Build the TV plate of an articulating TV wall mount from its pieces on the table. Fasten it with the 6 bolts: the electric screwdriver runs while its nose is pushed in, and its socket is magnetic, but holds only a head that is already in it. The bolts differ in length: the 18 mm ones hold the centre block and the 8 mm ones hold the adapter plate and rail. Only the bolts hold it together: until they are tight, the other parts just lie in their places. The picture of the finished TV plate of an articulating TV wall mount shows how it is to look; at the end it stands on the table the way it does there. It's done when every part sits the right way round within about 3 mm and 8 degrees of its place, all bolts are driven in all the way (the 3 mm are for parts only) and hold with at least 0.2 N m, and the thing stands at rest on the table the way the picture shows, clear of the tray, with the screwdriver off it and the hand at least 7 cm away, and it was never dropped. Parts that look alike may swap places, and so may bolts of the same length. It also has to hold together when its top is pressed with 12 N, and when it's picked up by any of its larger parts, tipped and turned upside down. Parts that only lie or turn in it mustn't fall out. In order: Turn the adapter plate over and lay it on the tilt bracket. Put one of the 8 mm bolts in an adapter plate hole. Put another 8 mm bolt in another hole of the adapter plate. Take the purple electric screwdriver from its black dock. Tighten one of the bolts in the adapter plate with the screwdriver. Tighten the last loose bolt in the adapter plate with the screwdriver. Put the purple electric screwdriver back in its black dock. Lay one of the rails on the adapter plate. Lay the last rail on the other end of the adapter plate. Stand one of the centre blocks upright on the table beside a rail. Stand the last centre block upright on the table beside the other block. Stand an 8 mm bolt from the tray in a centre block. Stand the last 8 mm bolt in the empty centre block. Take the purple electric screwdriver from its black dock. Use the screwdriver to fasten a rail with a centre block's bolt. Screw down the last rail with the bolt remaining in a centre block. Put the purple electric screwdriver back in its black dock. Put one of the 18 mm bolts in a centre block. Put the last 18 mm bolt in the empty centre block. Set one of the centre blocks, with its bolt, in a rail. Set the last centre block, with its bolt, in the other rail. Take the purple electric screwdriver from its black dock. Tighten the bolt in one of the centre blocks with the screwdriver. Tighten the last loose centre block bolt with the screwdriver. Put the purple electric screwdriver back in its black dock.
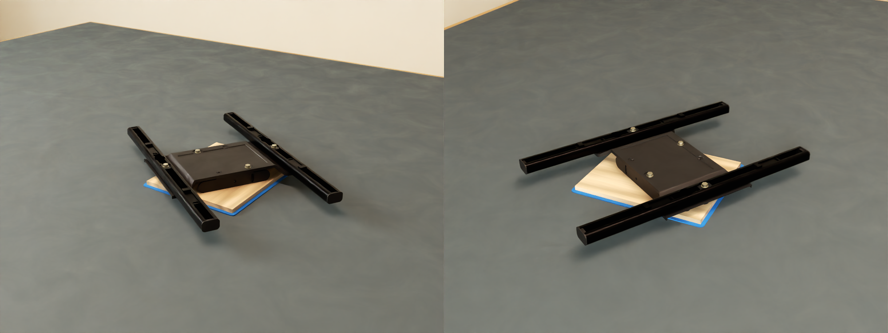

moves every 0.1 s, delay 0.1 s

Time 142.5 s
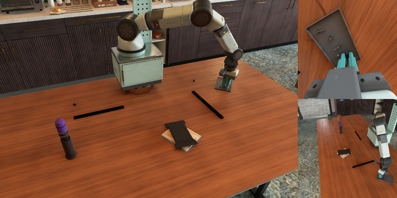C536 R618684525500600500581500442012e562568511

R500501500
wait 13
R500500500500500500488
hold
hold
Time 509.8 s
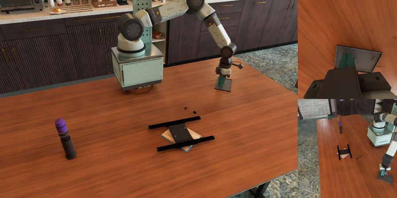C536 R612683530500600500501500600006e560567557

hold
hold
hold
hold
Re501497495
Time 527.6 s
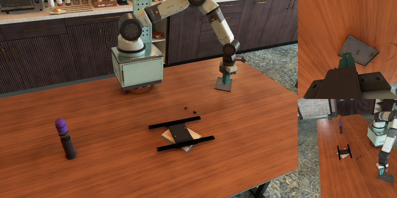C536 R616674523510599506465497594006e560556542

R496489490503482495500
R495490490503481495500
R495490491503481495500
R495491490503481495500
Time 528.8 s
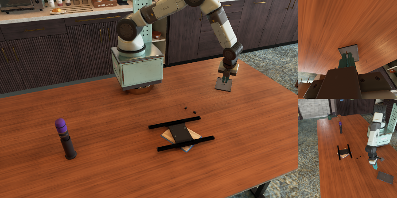C536 R609663511511594532408498539006e552546508

R492495491506481499500
R492496492506481499500
R492496491506481499500
R492497491506481500500
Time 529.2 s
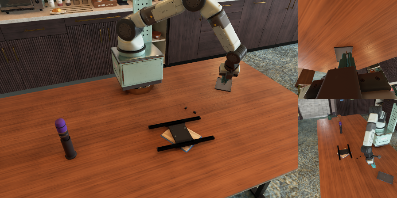C536 R606662508503591542401497512006e551549500

R492497491505482500500
R491498491505482500500
R491497491505481501500
R490498491506481502500
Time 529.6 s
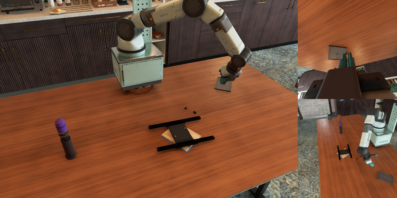C536 R602660504491587548401498485006e551553495

R490498491506481502500
R489498491506481502500
R490498491505481502500
R490499491505481503500
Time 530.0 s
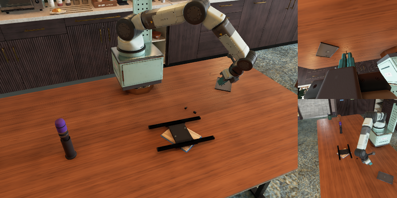C536 R598659500475583550409498459006e552560492

R490499491505481503500
R489499491505482503500
R489499491504481504500
R489500490504481504500
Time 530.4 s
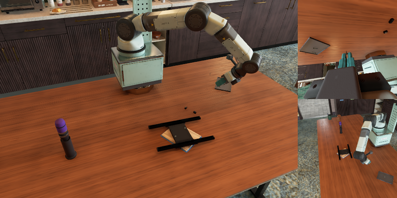C536 R594659496458578547423498436006e554567491

R490501490504481504500
R489501489504481505500
R490500490503481505500
R490500489502482505500
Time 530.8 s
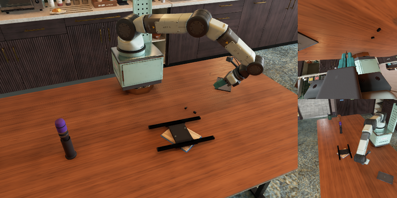C536 R589659492442572537444498417006e557574493

R490501489502481505500
R490501489502481505500
R490502489502481506500
R490502488501481506500
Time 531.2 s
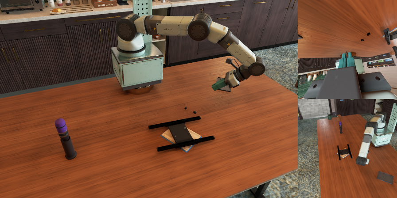C536 R585659487429567522468497405006e559580496

R490503489501481506500
R491502488501481506500
R491502488500481506500
R492502488500481505500
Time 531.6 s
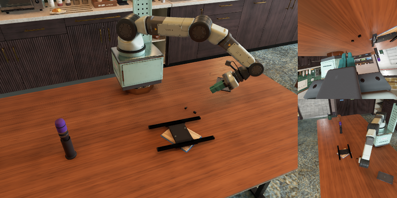C536 R581660482420560502495497400006e561583500

R492503488500481505500
R492503488499481505500
R492504488498481506500
R493504488498481505500
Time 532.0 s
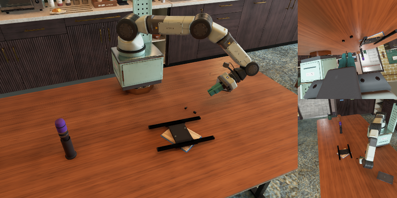C536 R578661477418554480522497403006e562581504

R492505488498481505500
R492504489498481505500
R492504490498481505500
R493505490497481505500
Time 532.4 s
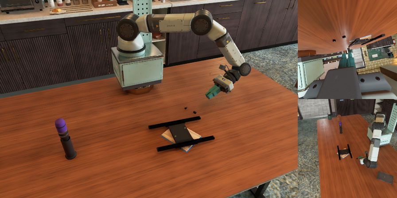C536 R574663472423547456548497412006e563578509

R494505490496481505500
R495506490496481504500
R494506490496481504500
R494507491496481504500
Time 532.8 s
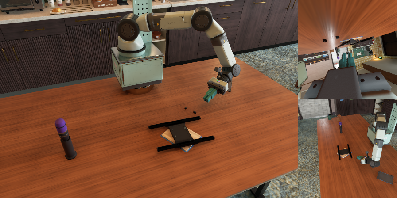C536 R572666468435539434570497429006e564576515

R495506491496481504500
R495507491496481504500
R496509492496482504500
R496512492497483504500
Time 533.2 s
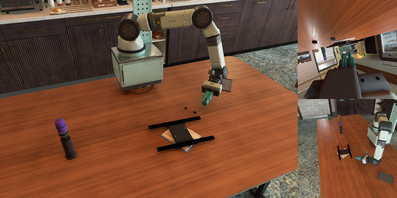C536 R570669464453531417587498450006e565575522

R496514493497486503500
R497515497498491501500
R499513499
R500507500
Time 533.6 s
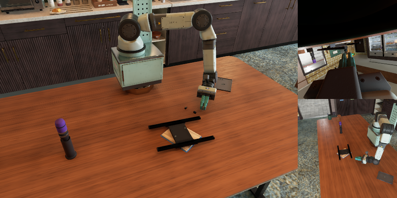C536 R568674462467527409594500466006e566580528

hold
hold
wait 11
R499500500
R494500502
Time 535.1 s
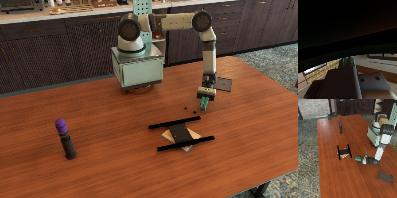C536 R568675462467527410594499466006e566582528

R489500505
R485500507
R483500507
R485503505
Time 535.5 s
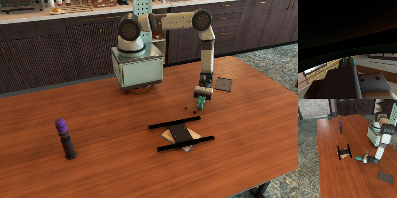C536 R563675464467527409594499466006e566581529

R490505503
R495504502
hold
hold
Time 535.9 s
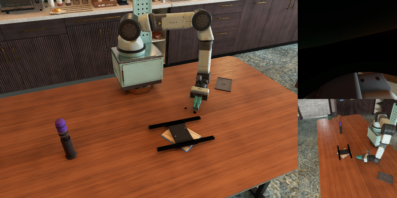C536 R560677465467527409594499466006e566581530

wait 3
R500501500
R500502500
R500503500
R500503500
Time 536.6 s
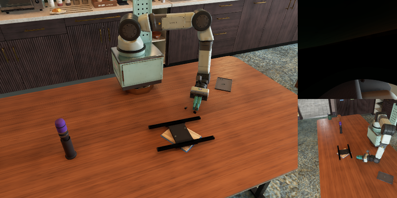C536 R560677465467527410594500466006e567582530

R500503500
R500503500
R500503500
R500500500
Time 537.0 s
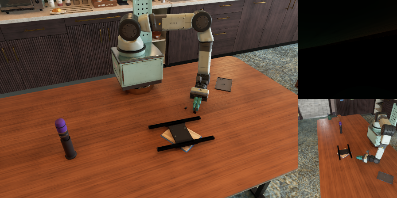C536 R560678465467526409594499465006e567583530

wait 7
R500501500
hold
R501502500
hold
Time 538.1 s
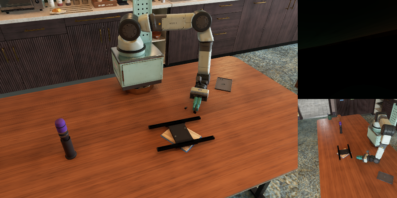C536 R560678465467527409594499466006e567583530

R501502501
R500500501
R499500501
hold
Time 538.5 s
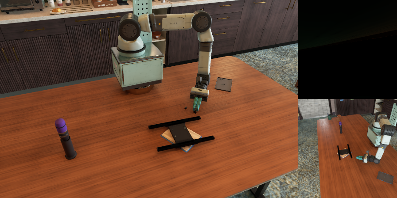C536 R560679466467527410594499466006e567583530

R498501500
hold
R499501499
R500501498
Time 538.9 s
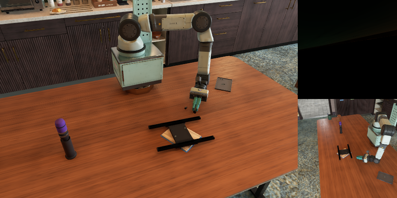C536 R559679466467527410594499466006e567583530

R500502498
R501502499
hold
R501501500
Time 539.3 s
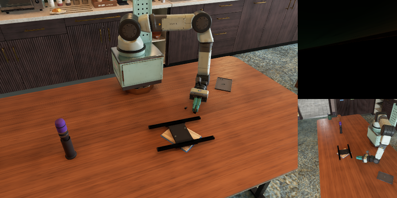C536 R560679465467527410594499466006e567584530

R501501500
R501501501
R501502501
R500502501
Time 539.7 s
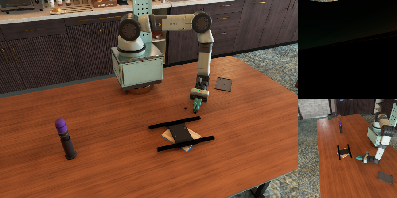C536 R560680465467527410594500465006e567584530

hold
R499501501
hold
hold
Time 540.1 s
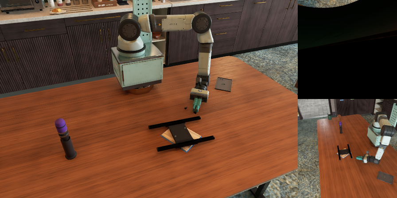C536 R560680465467526409594499466006e567585530

hold
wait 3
Re500502507
R500501501500500500514
R500501501500500500508
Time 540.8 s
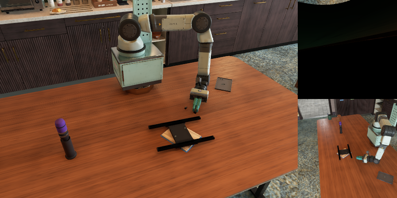C536 R560680465467526409594499466006e567585531

hold
hold
hold
hold
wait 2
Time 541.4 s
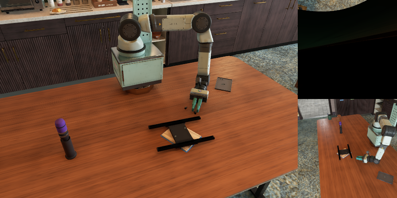C536 R560680465467526409594499466014e567585532

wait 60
R500496500
R500489499
R497481495501501500504
R493475488503503499500
